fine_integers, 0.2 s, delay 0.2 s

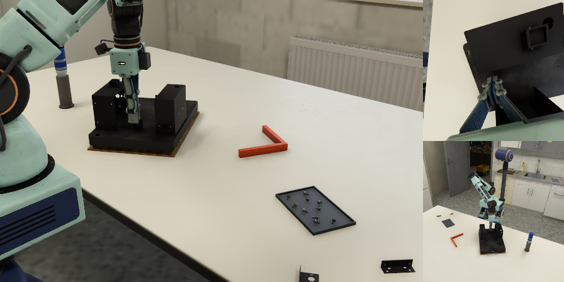R 448 223 83, 1 1 -100, 84 55 1, 0. Base. Camera -203 -670 514, 66 62 -42, 69 -73 0
44812,22306,8304,14934,27530,178,0,0,0,0

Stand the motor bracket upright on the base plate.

44806,22298,8206,14935,27524,181,1400,0,21,0
